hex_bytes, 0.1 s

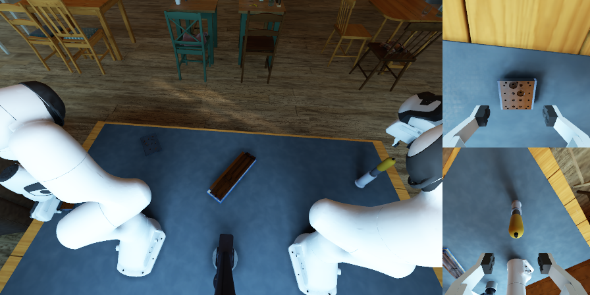R 722 602 427, 0 100 0, 68 0 -74, 58. L -736 857 313, -1 100 0, -1 0 100, 71. Camera 904, 0 81 59, 100 0 0

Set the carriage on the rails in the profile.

8008008008008008004688028028478008008001DD
